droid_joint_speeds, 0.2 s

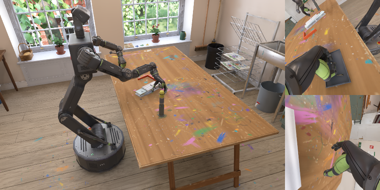R joints 52 -1 -47 45 -10 -98 41, 574 -190 64, -39 -51 -77, 88 -46 -15, 86, tips 15 -4 124, 24 97 125, 7 98 125, -10 40 66, -21 39 59. L joints 36 65 -62 52 125 -74 -106, 360 482 -2, -14 -3 -99, -24 97 0, 3, tips 18 -34 106, 18 -60 108, 6 -44 74, -10 -40 66, -21 -39 59. Torso joints 457. Base. Camera 87 -1556 980, 20 81 -55, 96 -26 -3

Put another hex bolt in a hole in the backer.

[0.00, 0.00, 0.00, -0.01, 0.00, 0.00, 0.00, 0.10, 0.000, 0.000, 0.000, 0.000, 0.000, 0.000, 0.000, 0.000, 0.000, 0.000, 0.000, 0.000, 0.000, 0.000, 0.000, -0.02, -0.01, 0.00, -0.01, 0.01, 0.02, -0.02, 0.96, -0.003, 0.005, -0.002, 0.000, 0.000, 0.000, 0.000, 0.000, 0.000, 0.000, 0.000, 0.000, 0.000, 0.000, 0.000, 0.000, 0.000, 0.000, 0.00]
